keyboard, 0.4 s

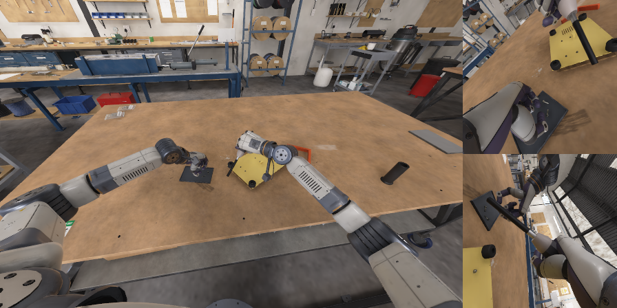R 44 434 550, -24 56 79, -89 -44 5, 0, tips 35 64 103, 20 38 68, 5 37 68, -9 33 63, -22 31 61. L -138 543 478, 9 99 -5, -48 0 -88, 3, tips 18 -34 106, 18 -60 108, 6 -44 74, -10 -40 66, -22 -39 59. Base. Head 12 42. Camera 581, 0 67 74, 100 0 0

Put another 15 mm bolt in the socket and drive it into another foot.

L> a3 s1 i1 q24 j1
